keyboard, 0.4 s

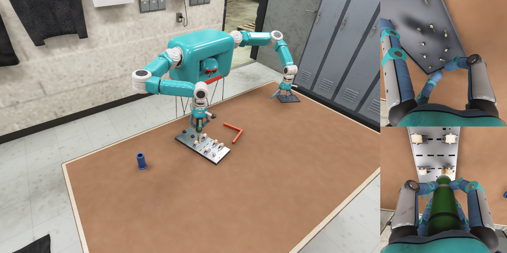R 46 738 879, -2 100 -2, -100 -2 -6, 27, tips 0 -21 121, 22 0 122, 0 19 123, -19 0 122. L 692 869 1375, 0 100 -1, 34 0 -94, 9, tips 0 11 111, 91 0 113, 0 -11 111, -95 0 110. Base. Camera 895, 0 65 76, 100 0 0

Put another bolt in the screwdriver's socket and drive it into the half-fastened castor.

R> x14 ring 0 0 -1
